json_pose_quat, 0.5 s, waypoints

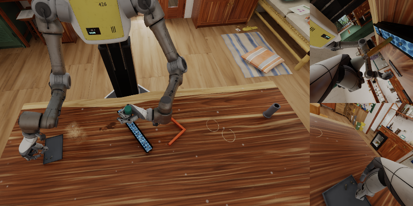R 640 -380 36, 2 11 -99, 60 -80 -7, 0, tips 18 39 122, 19 62 124, 7 47 80, -11 43 71. L 570 44 169, 50 -86 -3, 85 50 -16, 0, tips 22 -64 116, 22 -41 73, 6 -40 72, -10 -37 66. Base. Camera 954 203 869, -56 4 -83, 11 99 -2
{"right": {"position": [0.640, -0.380, 0.036], "rotation": [0.048, -0.948, -0.313, -0.027], "gripper": 0.000, "thumb": [0.018, 0.039, 0.122], "index": [0.019, 0.062, 0.124], "middle": [0.007, 0.047, 0.080], "ring": [-0.011, 0.043, 0.071]}, "left": {"position": [0.570, 0.044, 0.169], "rotation": [0.573, 0.305, 0.650, -0.395], "gripper": 0.000, "thumb": [0.022, -0.064, 0.116], "index": [0.022, -0.041, 0.073], "middle": [0.006, -0.040, 0.072], "ring": [-0.010, -0.037, 0.066]}, "base": [0.000, 0.000, 0.000]}

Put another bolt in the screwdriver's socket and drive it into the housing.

{"right": {"middle": [0.007, 0.046, 0.080]}, "left": {"position": [0.594, 0.057, 0.159], "rotation": [0.518, 0.233, 0.683, -0.458], "thumb": [0.024, -0.070, 0.112], "index": [0.022, -0.047, 0.063], "middle": [0.005, -0.050, 0.064], "ring": [-0.011, -0.044, 0.059]}}
